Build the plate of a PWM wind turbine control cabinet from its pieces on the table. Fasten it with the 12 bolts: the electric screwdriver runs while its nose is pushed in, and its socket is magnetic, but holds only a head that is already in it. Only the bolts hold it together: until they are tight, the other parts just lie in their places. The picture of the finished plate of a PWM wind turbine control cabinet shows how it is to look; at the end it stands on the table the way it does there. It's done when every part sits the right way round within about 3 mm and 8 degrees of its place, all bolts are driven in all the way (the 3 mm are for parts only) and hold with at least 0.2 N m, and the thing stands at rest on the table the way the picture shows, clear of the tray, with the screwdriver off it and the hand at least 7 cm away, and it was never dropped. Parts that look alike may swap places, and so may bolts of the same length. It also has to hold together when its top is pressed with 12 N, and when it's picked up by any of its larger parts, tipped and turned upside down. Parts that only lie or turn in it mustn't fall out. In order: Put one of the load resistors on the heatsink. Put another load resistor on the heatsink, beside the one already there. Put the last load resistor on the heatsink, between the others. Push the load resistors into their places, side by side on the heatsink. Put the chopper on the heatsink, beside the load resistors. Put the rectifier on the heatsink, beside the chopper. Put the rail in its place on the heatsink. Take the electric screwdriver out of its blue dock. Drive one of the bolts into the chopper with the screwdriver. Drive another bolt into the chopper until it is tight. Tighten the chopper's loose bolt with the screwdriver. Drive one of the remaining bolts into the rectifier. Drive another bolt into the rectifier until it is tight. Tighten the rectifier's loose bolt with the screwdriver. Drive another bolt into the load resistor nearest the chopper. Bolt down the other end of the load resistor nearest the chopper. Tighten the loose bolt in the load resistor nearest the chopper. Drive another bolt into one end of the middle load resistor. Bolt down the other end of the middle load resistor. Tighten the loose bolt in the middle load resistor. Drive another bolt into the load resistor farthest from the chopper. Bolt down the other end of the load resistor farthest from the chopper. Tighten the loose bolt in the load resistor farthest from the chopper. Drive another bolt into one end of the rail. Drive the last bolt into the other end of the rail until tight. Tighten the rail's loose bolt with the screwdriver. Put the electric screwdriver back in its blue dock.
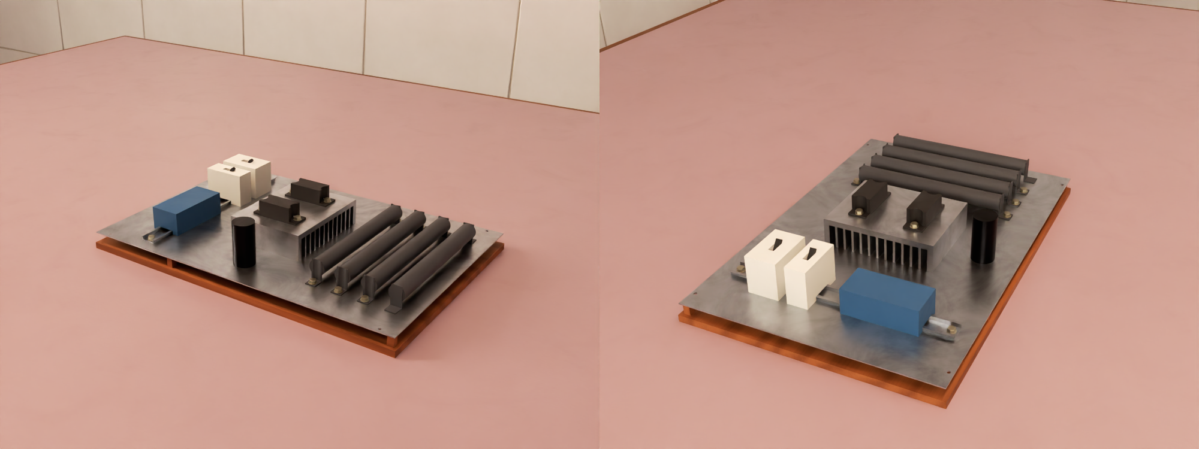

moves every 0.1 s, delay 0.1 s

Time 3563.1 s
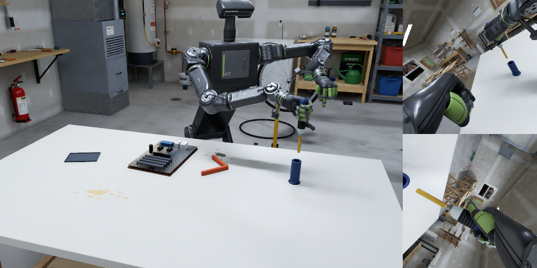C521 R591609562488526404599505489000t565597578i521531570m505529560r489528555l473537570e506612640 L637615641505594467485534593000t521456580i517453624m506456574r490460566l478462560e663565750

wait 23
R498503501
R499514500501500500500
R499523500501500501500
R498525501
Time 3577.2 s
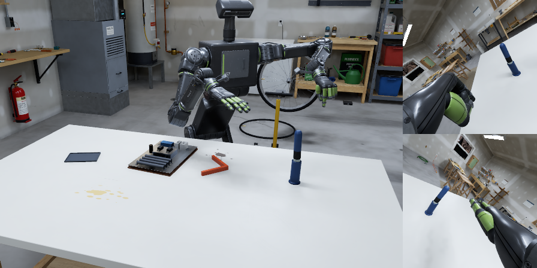C521 R527616594522594474559466427029t555604574i526643597m504653602r482645597l460623585e468636658 L637615641505594467485534593000t521456580i517453624m506456574r490460566l478462560e663565750

hold
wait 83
Re492496498
Re477488495
Re467482493
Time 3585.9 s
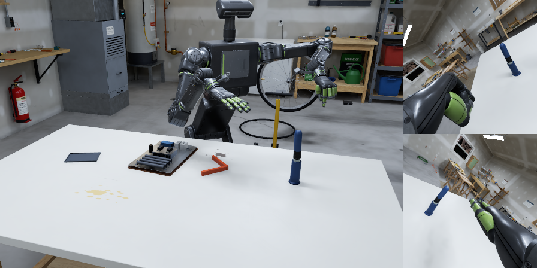C521 R527616594522594474559466427029t555604574i526643597m504653602r482645597l460623585e467635658 L637615641505594467485534593000t521456580i517453624m506456574r490460566l478462560e663565750

Re466479492
Re468477493
Re470474493
Re472472494
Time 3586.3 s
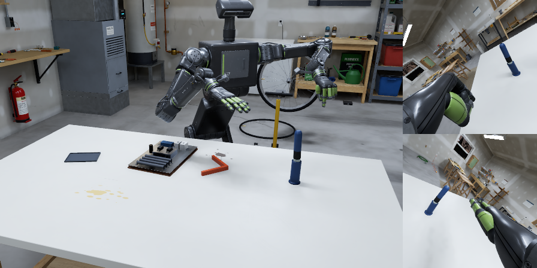C521 R527616594521594473559466427029t555604574i526643597m504653602r482645597l460623585e452627655 L637615641505594467485534593000t521456580i517453624m506456574r490460566l478462560e663565750

Re474472494
Re480476495
hold
hold
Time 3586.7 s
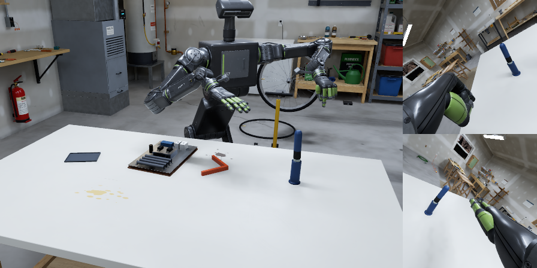C521 R527616594521594473559466427029t555604574i526643597m504653602r482645597l460623585e441615652 L637615641505594467485534593000t521456580i517453624m506456574r490460566l478462560e663565750

L500499501
hold
hold
hold
